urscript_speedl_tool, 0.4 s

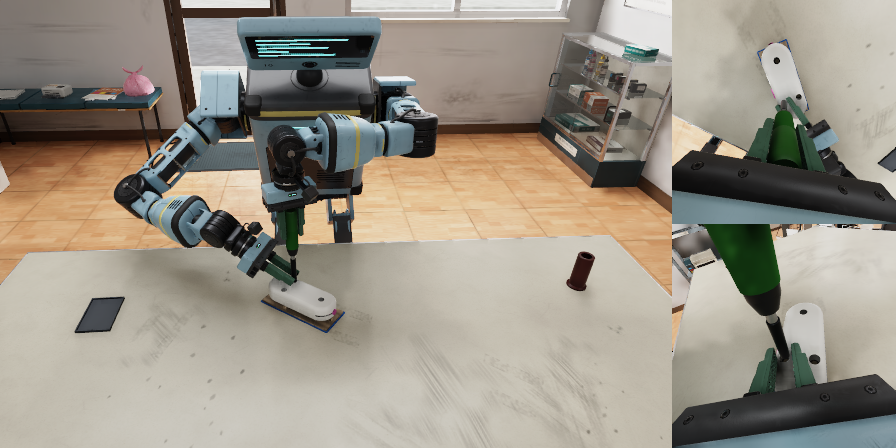R -106 718 895, 83 49 -26, -28 -2 -96, 21. L -99 586 892, 1 100 -1, -92 0 -40, 30. Camera 785, 0 54 84, 100 0 0

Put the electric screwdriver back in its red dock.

speedl(in_tool([0.000, 0.000, 0.000, 0.00, 0.00, 0.00]), a=5) # right
rq_move(206) # right
speedl(in_tool([-0.001, -0.002, -0.015, 0.00, 0.00, 0.00]), a=5) # left
rq_move(254) # left
